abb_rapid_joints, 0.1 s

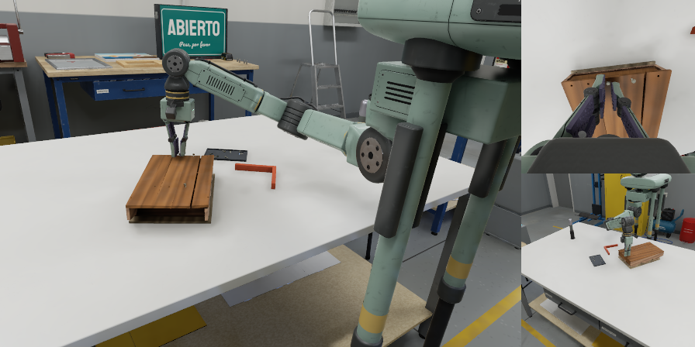R joints 13 83 -64 79 77 -113 97, 774 225 88, 0 1 -100, -59 -80 -1, 9. Torso joints 568. Base. Camera -174 598 460, 75 -53 -40, -56 -83 5
MoveAbsJ [13.4,82.8,-64.1,78.7,77.5,-112.9,97.5], vmax, fine, tool0;
g_MoveTo 9.5;
Set_torso [568.1];
Set_base [0.0,0.0,0.0];

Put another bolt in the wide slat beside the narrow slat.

g_MoveTo 11.0;
Set_base [0.0,0.2,0.0];
